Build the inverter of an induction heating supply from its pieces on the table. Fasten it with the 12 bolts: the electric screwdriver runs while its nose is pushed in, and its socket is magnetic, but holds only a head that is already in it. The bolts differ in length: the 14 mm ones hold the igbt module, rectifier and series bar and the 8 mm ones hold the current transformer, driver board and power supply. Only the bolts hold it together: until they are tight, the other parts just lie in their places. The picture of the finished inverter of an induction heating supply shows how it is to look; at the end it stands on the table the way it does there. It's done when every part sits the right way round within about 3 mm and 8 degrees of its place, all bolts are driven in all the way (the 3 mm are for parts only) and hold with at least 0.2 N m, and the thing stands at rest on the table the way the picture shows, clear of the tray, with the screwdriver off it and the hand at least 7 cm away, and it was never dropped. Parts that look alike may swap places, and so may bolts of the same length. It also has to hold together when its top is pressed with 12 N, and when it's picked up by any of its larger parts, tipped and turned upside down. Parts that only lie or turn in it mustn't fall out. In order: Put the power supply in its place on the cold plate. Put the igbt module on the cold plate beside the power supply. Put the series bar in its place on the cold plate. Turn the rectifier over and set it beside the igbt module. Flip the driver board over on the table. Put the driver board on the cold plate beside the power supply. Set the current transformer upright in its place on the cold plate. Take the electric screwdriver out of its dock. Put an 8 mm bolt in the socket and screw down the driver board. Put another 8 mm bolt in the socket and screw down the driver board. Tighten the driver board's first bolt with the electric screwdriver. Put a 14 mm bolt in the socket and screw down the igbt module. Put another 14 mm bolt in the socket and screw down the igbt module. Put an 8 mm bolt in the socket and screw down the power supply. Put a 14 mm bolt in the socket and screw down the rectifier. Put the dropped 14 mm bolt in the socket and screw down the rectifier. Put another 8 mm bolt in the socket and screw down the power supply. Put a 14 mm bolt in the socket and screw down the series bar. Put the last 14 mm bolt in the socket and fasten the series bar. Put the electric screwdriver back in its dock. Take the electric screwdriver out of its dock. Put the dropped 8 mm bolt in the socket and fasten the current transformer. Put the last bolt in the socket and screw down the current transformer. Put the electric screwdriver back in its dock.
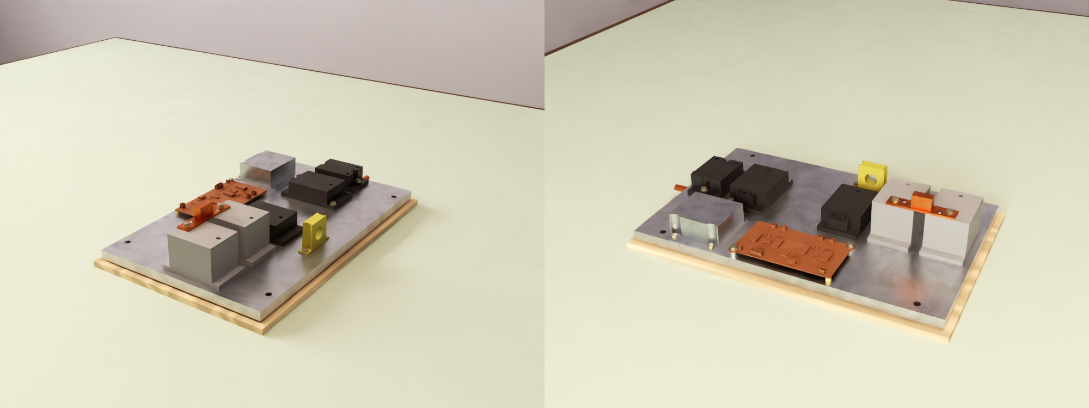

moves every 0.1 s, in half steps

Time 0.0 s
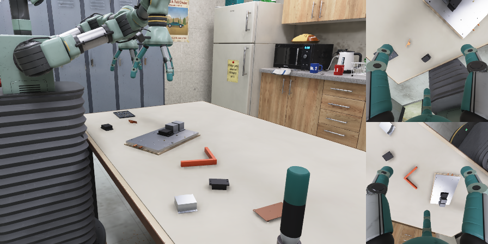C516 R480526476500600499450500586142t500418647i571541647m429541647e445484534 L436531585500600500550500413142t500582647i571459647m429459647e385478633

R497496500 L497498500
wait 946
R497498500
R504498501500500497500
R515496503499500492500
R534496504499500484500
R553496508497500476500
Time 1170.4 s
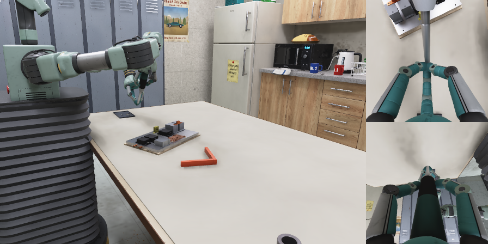C516 R451547585472579554407464504026t500478645i523512646m490510644e462510483 L441576604528582451441474423000t500505645i504498646m494497647e364532670

L497496500
L496496499
L497496498
L498498496
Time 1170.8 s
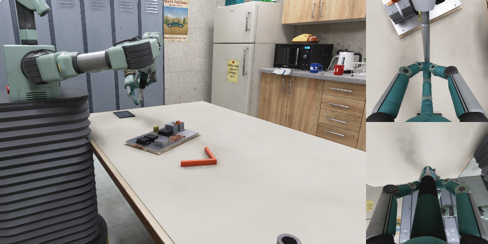C516 R451547585472579554407464504026t500478645i523512646m490510644e462510483 L441576604528582451441474423000t500505645i504498646m494497647e364532670

hold
L500498497
L500498500
L499496502
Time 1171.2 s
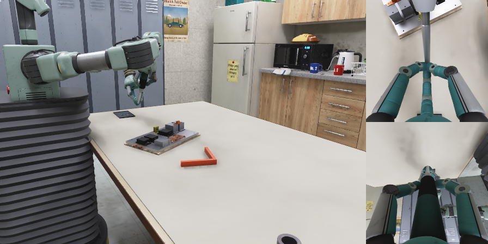C516 R452547585472579554407464504026t500478645i523512646m490510644e462510483 L441576604528582451441474423000t500505645i504498646m494497647e364532670

hold
L494494501
hold
L494496498
L495498497
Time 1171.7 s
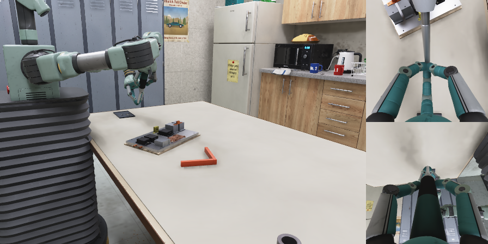C516 R451546585472579554407464504026t500478645i523513646m490510644e462510483 L441575604528582451441474423000t500505645i504498646m494497647e364532670

L498500496
hold
L500498497
Ri463477473 L500496500
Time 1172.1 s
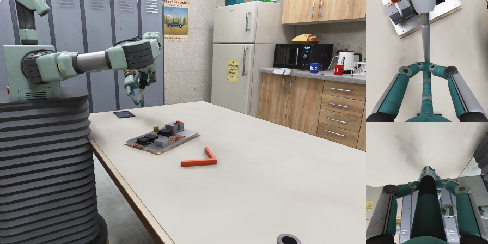C516 R451547585472579554407464504026t500478645i523513646m490510644e462510483 L441576604528582451441474423000t500505645i504498646m494497647e364532670

L498494499
Rm528479474
hold
L497498500
L496502502
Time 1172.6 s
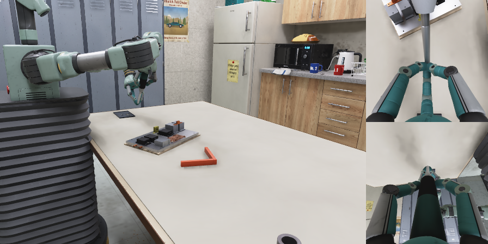C516 R451546585472579554407464504026t500478645i523512646m490510644e462510483 L441575604528582451441474423000t500505645i504498646m494497647e364532670

L494508505
L493512510
L489518516
L483524525
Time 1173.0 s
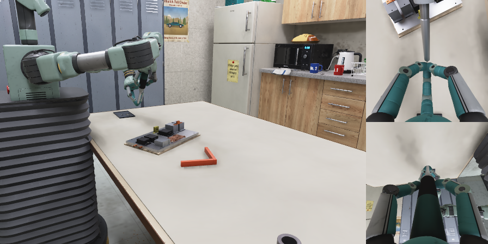C516 R452547585472579554407464504026t500478645i523512646m490510644e462510483 L440577605528582451441474423000t500505645i504498646m494497647e363533671

L477530533
L476530537
L480524532
L486514520
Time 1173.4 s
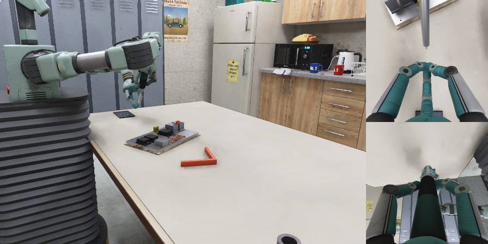C516 R451547585472579554407464504026t500478645i523512646m490510644e462510483 L437582611528582451441474423000t500505645i504498646m494497647e358535673

hold
L496500502
hold
hold
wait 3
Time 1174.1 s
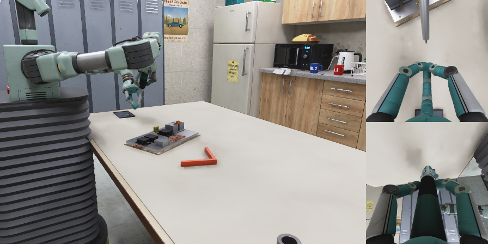C516 R451547585472579554407464504026t500478645i523512646m490510644e462510483 L436583612528582451441474423000t500505645i504498646m494497647e357536674

hold
hold
hold
hold
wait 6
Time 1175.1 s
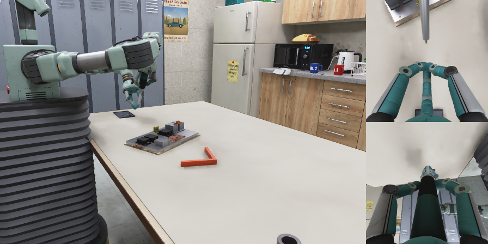C516 R451547585472579554407464504026t500478645i523512646m490510644e462510483 L436583612528582451441474423000t500505645i504498646m494497647e357536674

hold
hold
hold
hold
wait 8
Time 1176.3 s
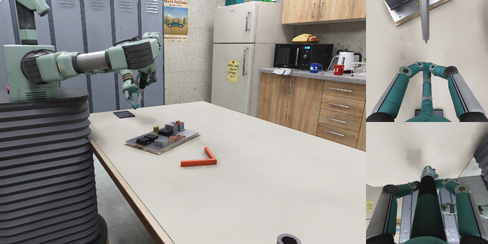C516 R451547585472579554407464504026t500478645i523512646m490510644e462510483 L436583612528582451441474423000t500505645i504498646m494497647e357536674

hold
hold
hold
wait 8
Rt500530483
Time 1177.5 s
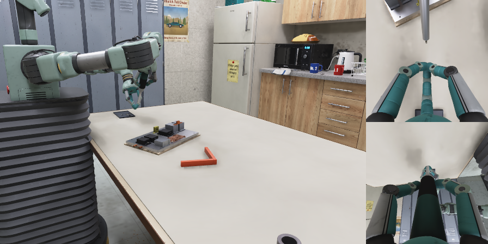C516 R451547585472579554407464504026t500478645i523512646m490510644e462510483 L436583612528582451441474423000t500505645i504498646m494497647e357536674

hold
hold
hold
hold
hold
hold
Rm528479475
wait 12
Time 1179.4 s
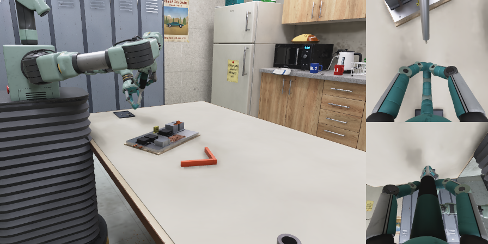C516 R451547585472579554407464504026t500478645i523512646m490510644e462510483 L436583612528582451441474423000t500505645i504498646m494497647e357536674

hold
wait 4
L497498500i476513480m527516478
R501494491497500500500 L494498505t500487492i482509486m521512485
R507496480496500499500 L490498510499498502500t500498498i495502496m507504495
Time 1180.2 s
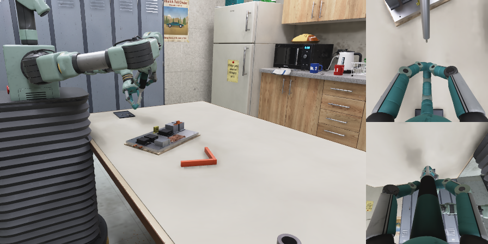C516 R452546584472580554407464504026t500478645i523512646m490510644e462510483 L436583612528582451441474423000t500505646i504498646m494497647e357536674

R514496463492500497500 L486498520498492506500t500506501i505496500m497498499
R520496443489500495500 L483498525498484510500t500506501i506496501m496497500
R530496423484500491500 L480498532495472518500m497498500
R537496406481498489500 L479500537494460525500
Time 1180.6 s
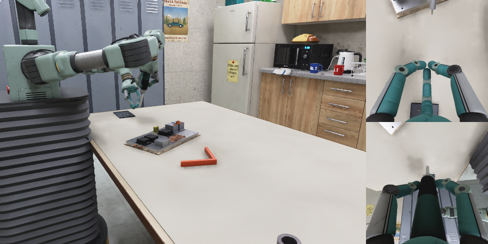C516 R455547577474583550406467506026t500478645i523512646m490510644e461508478 L434583616527583451448470420006t500511647i509495646m490494647e354535675

R543498393478498487500 L482500536490446535500t500501500
R547498384475498487500 L483502535490434542500
R549500381475500487500e477472442 L484502533491424545500
R551500379475500487500 L485502531489420546500
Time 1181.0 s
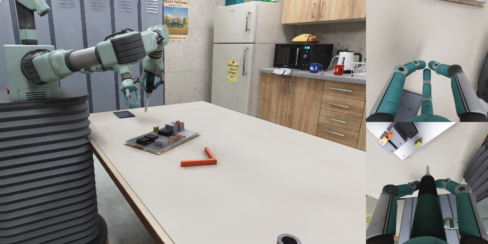C516 R463548559479590539404474509026t500478645i523512646m490510644e457505469 L431584622525586456484458410008t500512647i510494647m490494647e352534676

R551498379473500486500 L485502531491416545500
R548498380473500486500 L487502530491416545500
R548498380473500486500t500530482 L487502530492414543500
R547498381473500486500 L487502530492414543500
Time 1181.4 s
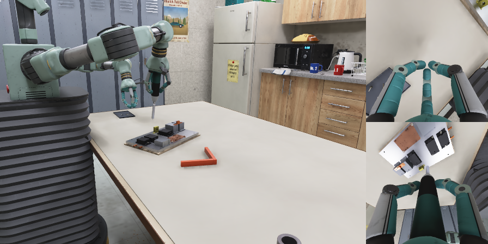C516 R472548538487596524402484512026t500478645i523512646m490510644e453501460 L429585627522590463541457420008t500512647i510494647m490494647e351532676

R548500382475500487500 L485502531493412541500
R546502386475500487500 L485502531494412540500
R541508397476500488500 L485502531494412537500
R533516411481500489500 L485502531495412535500
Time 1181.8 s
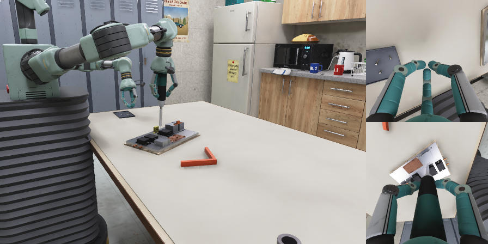C516 R480550520494599512401492514026t500478645i523512646m490510644e449500452 L427586632518593469582468452008t500512647i510494647m490494647e351532677

R525528432484500491500 L485502531496410534500
R519538452487498494500 L485502531499410533500
R510546472 L485502531498408530500
R503552485m527479475 L485504531498408530500
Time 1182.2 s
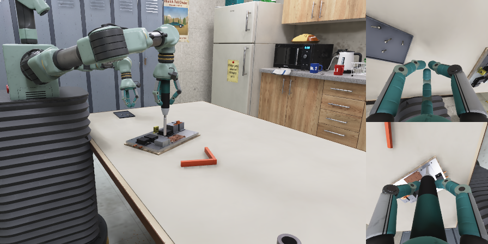C516 R483557512496600506401496513026t500478645i523513646m490510644e447503449 L425587638515596476599484498008t500512647i510494647m490494647e350531677

R499548494 L485504531499408529500
R497542498 L485504531500408527500
R497530500 L487502530502408526500
R496520499 L485502528503406524500
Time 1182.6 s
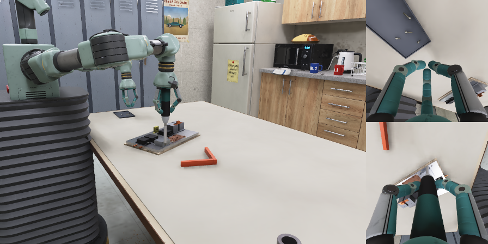C516 R483564511497600505401496513026t500478645i523513646m490510644e448506448 L423588643511598482588499547008t500512647i510494647m490494647e350531677

L485502528504406522500
L484502530505406521500
L485504531506406519500
L485504531506406516500
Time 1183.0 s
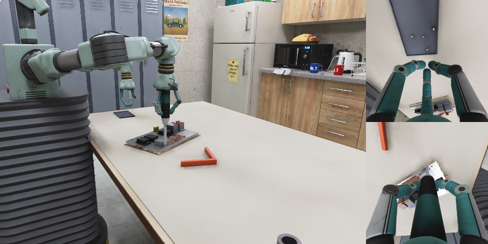C516 R483565511497600505401496513026t500478645i523513646m490510644e448507448 L421588647507599489559505581008t500512647i510494647m490494647e350532677

L485504531507406515500
L487504530507406515500
L487508530508410513500
Ri464476472 L489512526508416510500
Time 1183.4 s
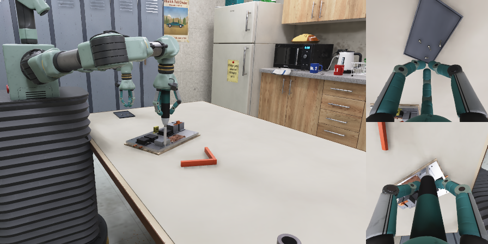C516 R483565511497600505401496513026t500478645i523513646m490510644e448507448 L419590653503600496505504600008t500512647i510494647m490494647e350533677

L489520522507430507500
Ri464476473 L490524518507444505500
L491530513505460503500
L491530509503474502500
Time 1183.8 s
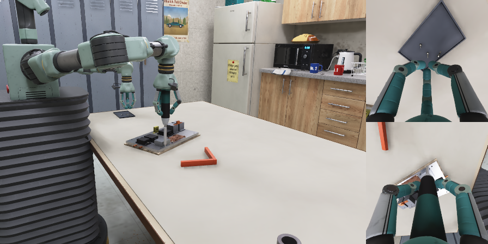C516 R483565511497600505401496513026t500478645i523512646m490509644e448507448 L418593655501600499476501597008t500512647i510494647m490494647e350535676

L495528504
L497520500
L497512500
hold
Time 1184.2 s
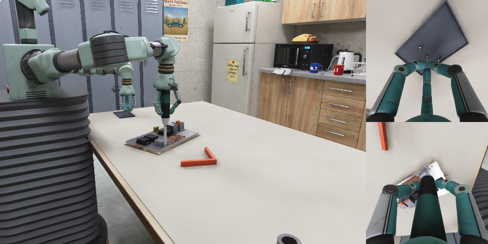C516 R483565511497600505401496513026t500478645i523512646m490509644e448507448 L418597656500600500471500596008t500512647i510494647m490494647e350538676

L497500500500500500500
hold
hold
Rm527479476
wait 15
Rm526479476
